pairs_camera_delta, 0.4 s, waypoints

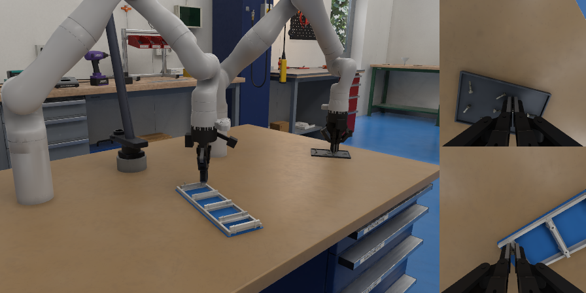R -47 79 1079, -1 96 27, -7 27 -96, 6. L 458 1 1459, -1 96 26, 100 0 5, 2. Camera 408, 1 -96 -26

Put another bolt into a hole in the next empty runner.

R: grip=+15 | L: position x=+0 y=+0 z=+0 rotation rx=+0.0 ry=+0.1 rz=+0.0 grip=-2
